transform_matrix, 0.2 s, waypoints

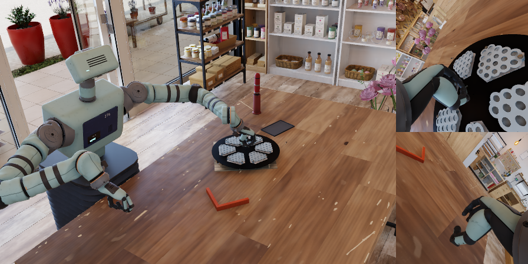R 504 -259 148, 0 0 -100, 98 18 0, 18, tips 14 18 91, 14 60 92, 5 36 62. L 564 456 42, -8 0 -100, -54 -84 5, 0, tips 15 -33 90, 16 -45 90, 5 -37 56. Base. Camera 1382 -921 1007, -55 69 -48, 80 59 -7
right matrix: -0.175 0.985 0.002 0.504 0.985 0.175 0.001 -0.259 0.001 0.002 -1.000 0.148; gripper: 0.018; thumb: 0.014 0.018 0.091; index: 0.014 0.060 0.092; middle: 0.005 0.036 0.062
left matrix: 0.839 -0.537 -0.082 0.564 -0.539 -0.842 -0.004 0.456 -0.067 0.047 -0.997 0.042; gripper: 0.000; thumb: 0.015 -0.033 0.090; index: 0.016 -0.045 0.090; middle: 0.005 -0.037 0.056
base: 0.000 0.000 0.000

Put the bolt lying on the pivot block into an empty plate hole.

right matrix: -0.175 0.985 0.002 0.504 0.985 0.175 0.001 -0.259 0.000 0.002 -1.000 0.148; thumb: 0.013 0.018 0.091; middle: 0.005 0.036 0.063
left matrix: 0.804 -0.578 -0.140 0.566 -0.581 -0.814 0.027 0.457 -0.130 0.060 -0.990 0.044; thumb: 0.015 -0.034 0.090; middle: 0.005 -0.037 0.057
